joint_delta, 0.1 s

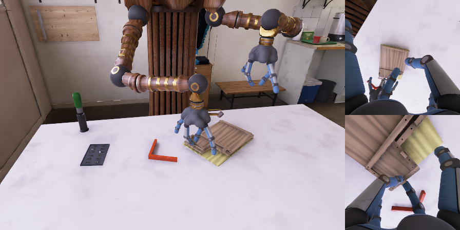R joints 25 54 -77 87 53 -99 112, 702 -44 55, 0 0 -100, 54 -84 0, 3, tips 0 -10 178, 116 0 177, 0 13 179, -116 0 177. L joints 61 84 -83 118 88 -99 -33, 598 291 287, 0 0 -100, 0 100 0, 26, tips 0 23 179, 146 0 157, 0 -23 179, -146 0 158. Torso joints 336. Base. Camera 1467 -303 629, -86 17 -48, 19 98 1

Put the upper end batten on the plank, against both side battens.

R498499499497498500500497t500507495m500490494r499500500 L500500500500500500500499t500500500i500500500m500500500r500500501 B500500500
